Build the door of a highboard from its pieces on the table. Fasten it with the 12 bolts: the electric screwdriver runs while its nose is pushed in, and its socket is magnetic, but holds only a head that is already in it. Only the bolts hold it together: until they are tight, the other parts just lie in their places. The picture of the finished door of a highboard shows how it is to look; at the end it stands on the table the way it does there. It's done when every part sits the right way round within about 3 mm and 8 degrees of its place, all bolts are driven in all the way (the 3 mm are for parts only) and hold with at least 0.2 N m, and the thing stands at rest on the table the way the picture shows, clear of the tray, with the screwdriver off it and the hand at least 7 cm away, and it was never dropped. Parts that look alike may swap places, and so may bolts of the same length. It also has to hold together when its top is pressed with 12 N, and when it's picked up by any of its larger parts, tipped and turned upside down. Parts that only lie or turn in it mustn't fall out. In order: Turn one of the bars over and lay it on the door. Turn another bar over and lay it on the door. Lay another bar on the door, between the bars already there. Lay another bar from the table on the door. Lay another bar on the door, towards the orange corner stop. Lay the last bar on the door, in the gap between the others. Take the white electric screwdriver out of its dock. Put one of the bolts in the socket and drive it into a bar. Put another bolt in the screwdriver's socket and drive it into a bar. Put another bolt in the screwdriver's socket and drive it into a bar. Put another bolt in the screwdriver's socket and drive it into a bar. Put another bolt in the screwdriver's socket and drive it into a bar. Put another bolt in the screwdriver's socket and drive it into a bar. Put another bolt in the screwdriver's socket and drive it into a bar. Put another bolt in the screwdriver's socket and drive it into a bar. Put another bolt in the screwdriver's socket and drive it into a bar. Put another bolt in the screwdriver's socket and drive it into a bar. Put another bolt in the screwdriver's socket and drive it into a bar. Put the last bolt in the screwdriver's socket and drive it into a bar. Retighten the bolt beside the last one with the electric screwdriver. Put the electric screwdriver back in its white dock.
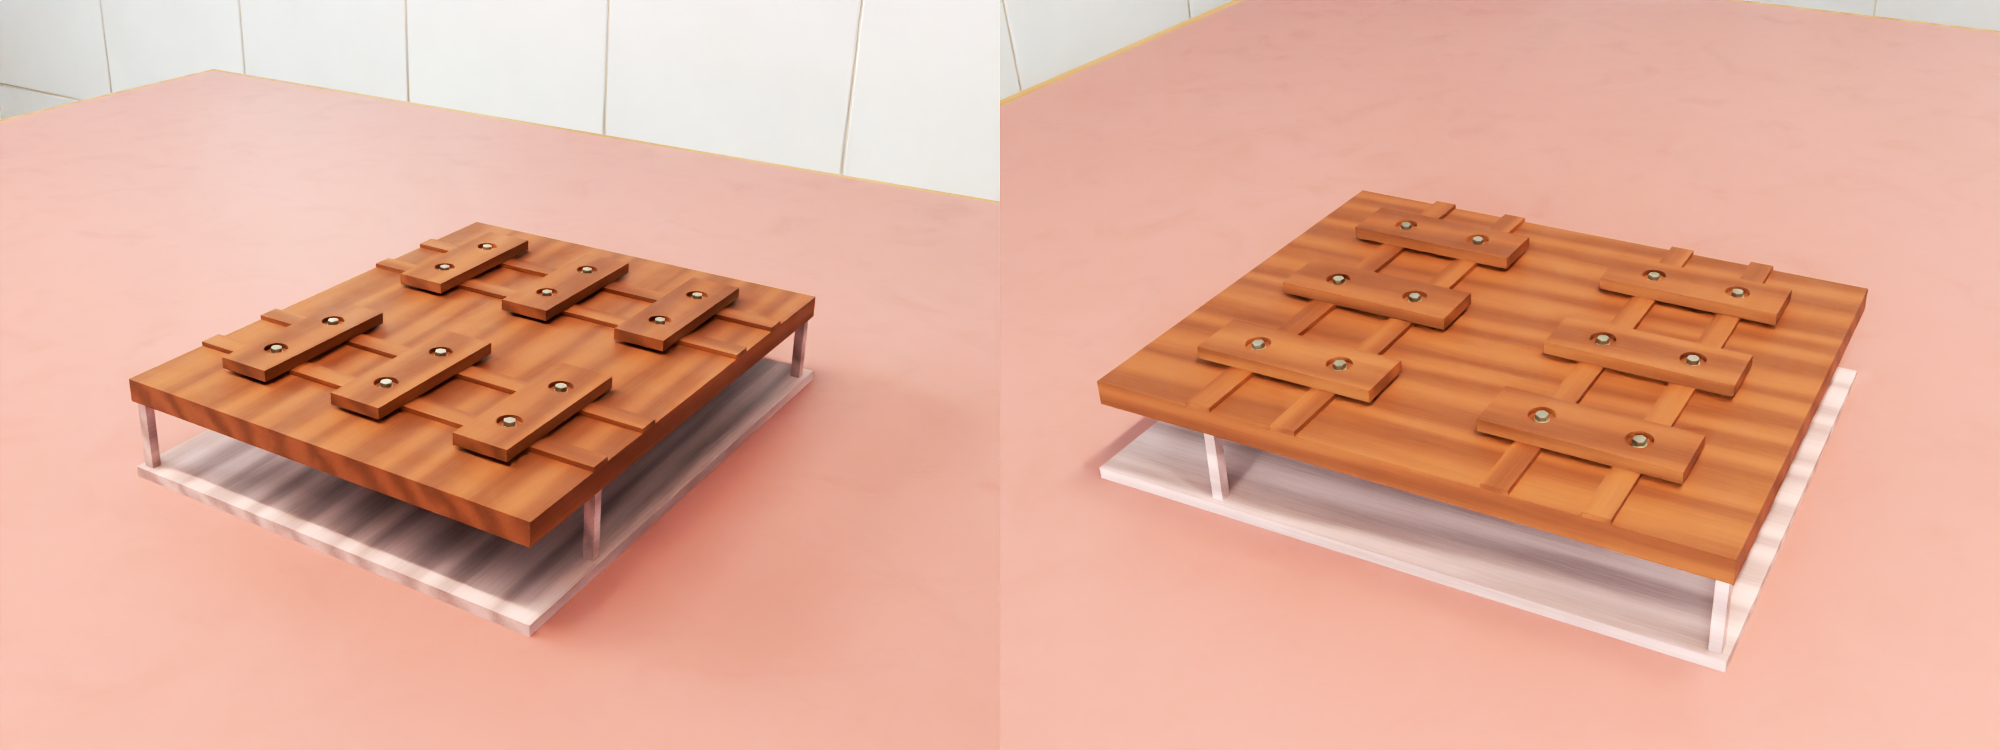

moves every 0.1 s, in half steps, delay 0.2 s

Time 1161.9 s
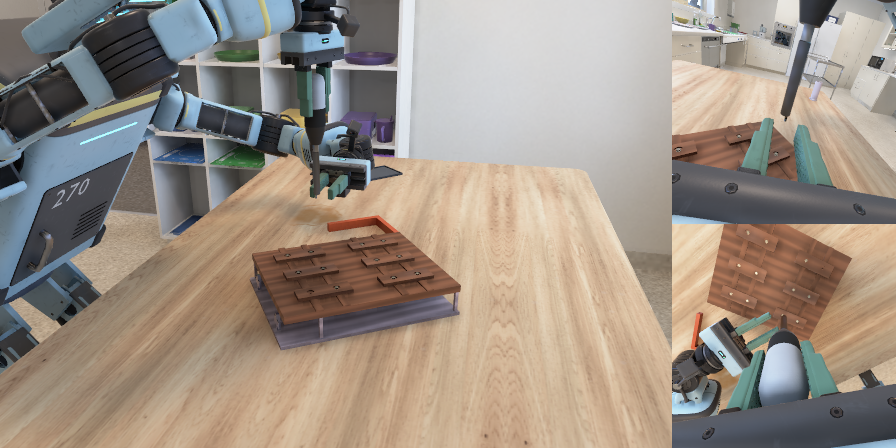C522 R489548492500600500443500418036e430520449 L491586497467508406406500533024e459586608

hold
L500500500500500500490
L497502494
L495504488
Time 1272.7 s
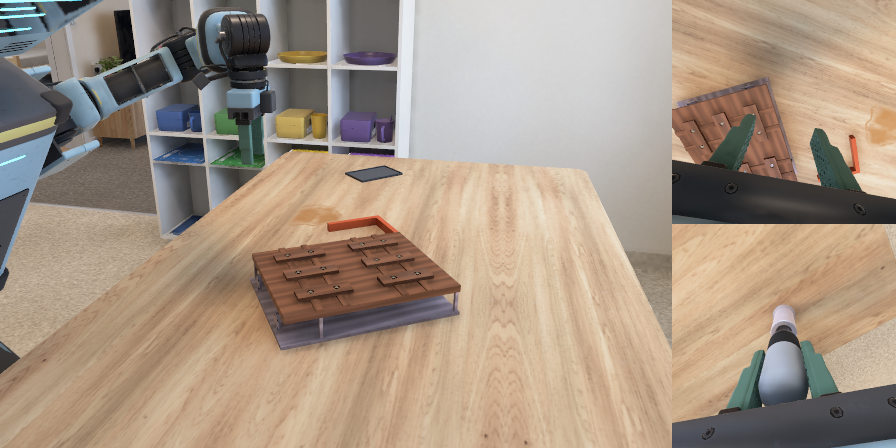C522 R388589358501600499444500417036e325552317 L460573511500600500516500599060e419533575

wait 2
R500502500
R500506500
R500508500
R502508500
R502508500
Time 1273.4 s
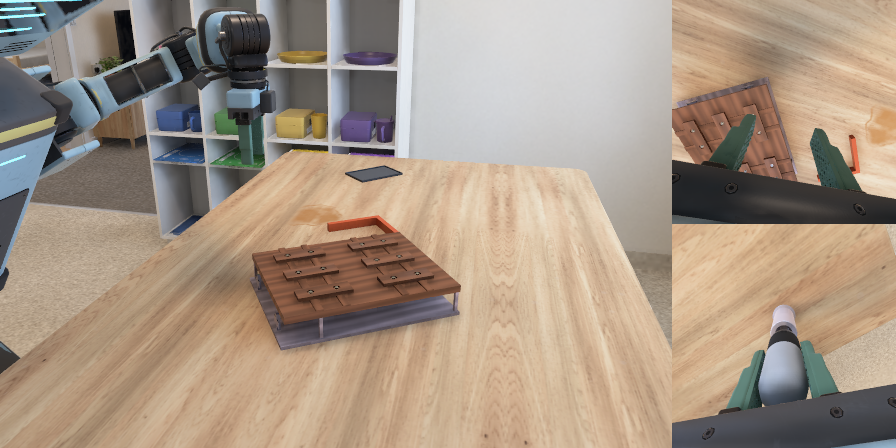C522 R388590358501600499444500417036e325552317 L460573511500600500516500599060e419533575

R500508500
R498508500
R498508500
R500506500
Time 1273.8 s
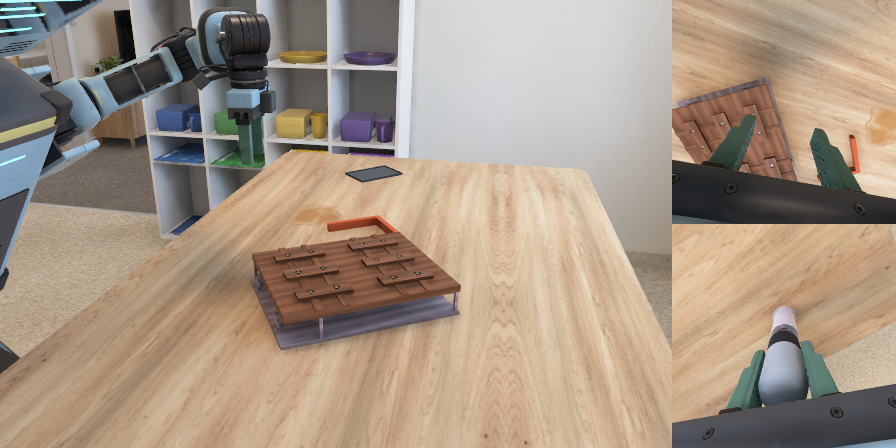C522 R389592358501600499444500417036e324553317 L460573511500600500516500599060e419533575

R502506500
hold
hold
R502500498
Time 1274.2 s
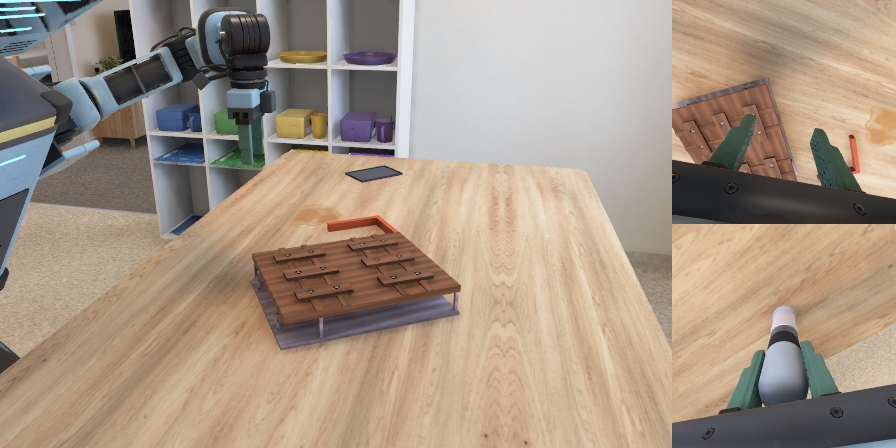C522 R388594358501600500444500417036e324553317 L459573511500600500516500599060e419533575

hold
hold
R502502498498500498526
hold
R500502498500500500500
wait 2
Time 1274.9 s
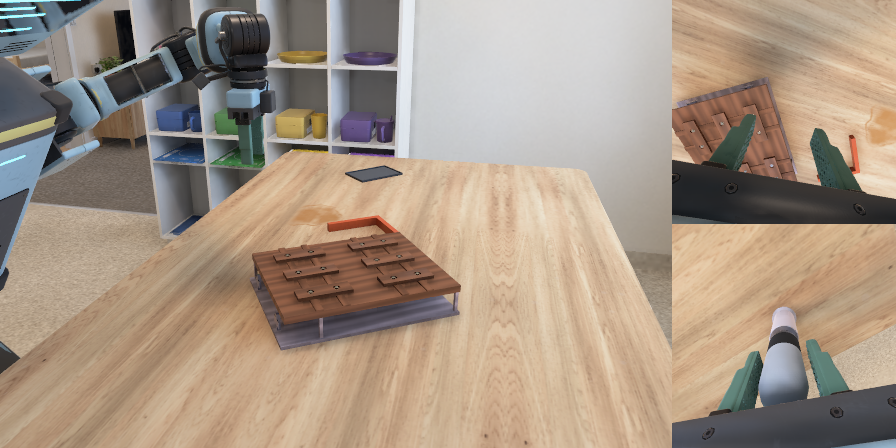C522 R389594358501600499444500417061e324553317 L460573511500600500516500599060e419533575

hold
R500492500
R502478500
R502456500
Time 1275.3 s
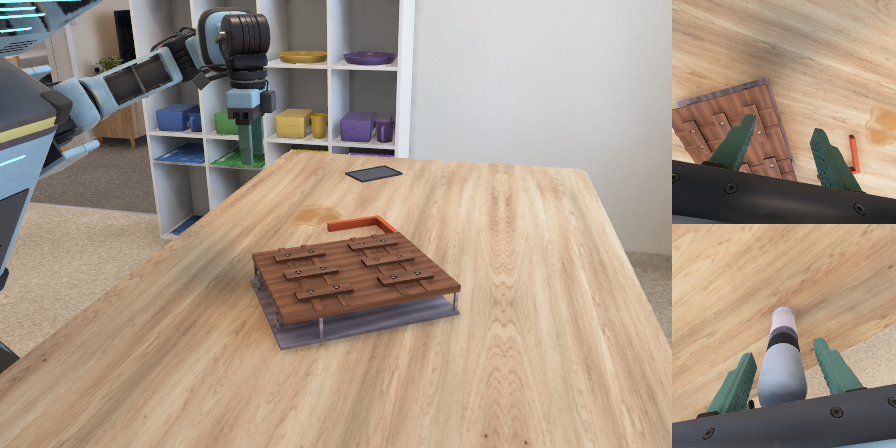C522 R388593358501600499444500417062e324553317 L459573511500600500516500599060e419533575

R500432500e512478501
R500420500
R500416502
R500428502
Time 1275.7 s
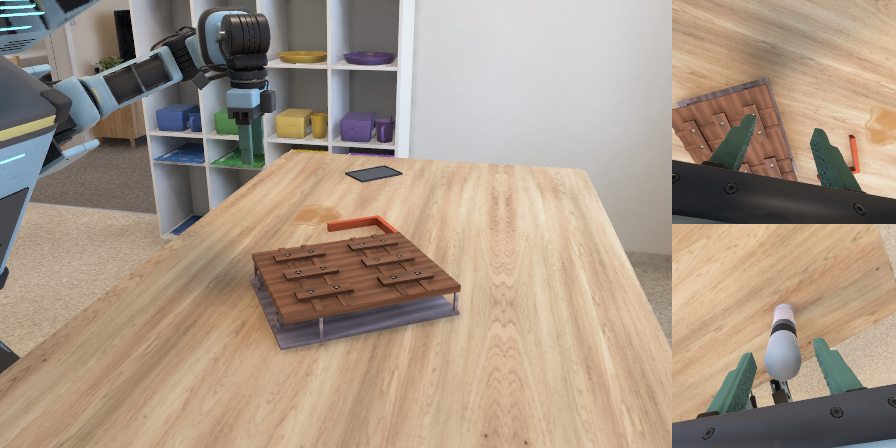C522 R389580358501600499444500417062e327549317 L460573511500600500516500599060e419532575

R500448500
R500472500
R500490500
hold
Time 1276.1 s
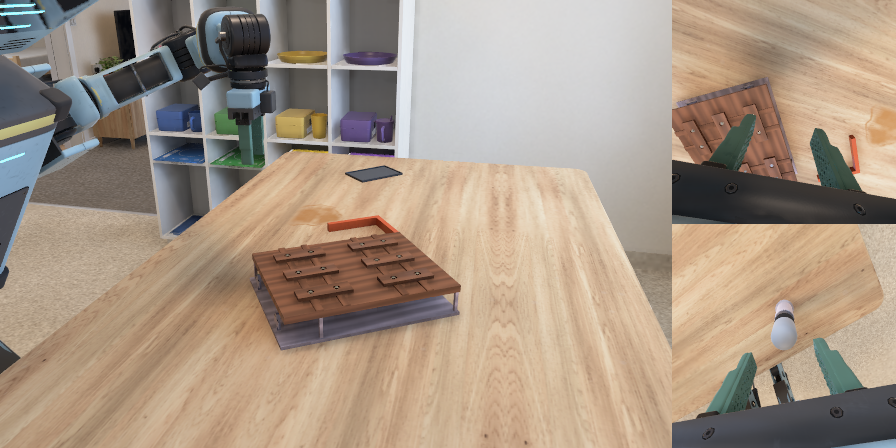C522 R389568358501600499444500417062e331546318 L459573511500600500516500599060e419533575

hold
hold
hold
hold
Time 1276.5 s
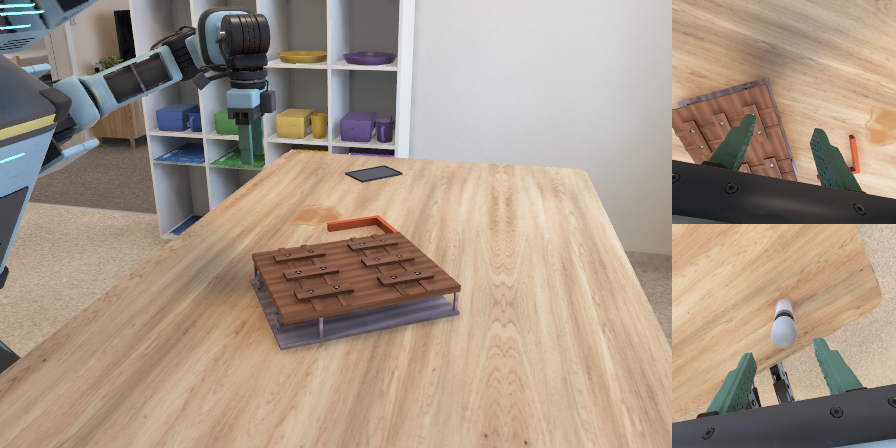C522 R389568358501600499444500417062e331545318 L459573511500600500516500599060e419533575

hold
hold
hold
hold
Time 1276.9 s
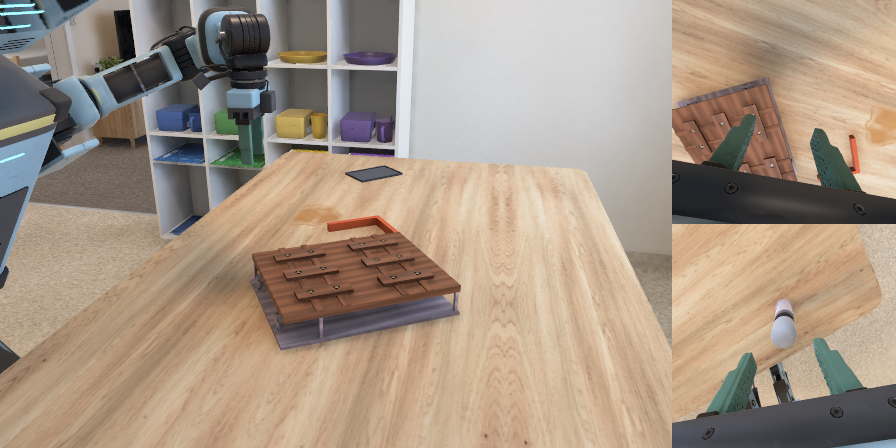C522 R389568358501600499444500417062e331545318 L459573511500600500516500599060e419533575

done
